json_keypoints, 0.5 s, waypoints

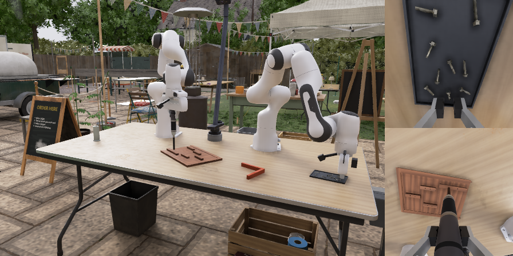R 417 -80 228, 0 0 -100, -37 -93 -1, 30. L 396 784 24, 0 0 -100, -100 4 0, 14. Camera 1811 738 511, -87 -44 -21, -45 89 0
{"right": {"points": [416.5, -80.3, 348.1, 426.3, -56.7, 228.3, 407.7, -102.8, 228.0]}, "left": {"points": [396.1, 783.8, 143.7, 378.7, 784.3, 23.8, 412.3, 782.9, 23.7]}}

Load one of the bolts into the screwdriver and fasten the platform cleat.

{"right": {"points": [416.8, -80.2, 334.1, 421.0, -70.4, 214.1, 413.5, -88.9, 214.0]}}
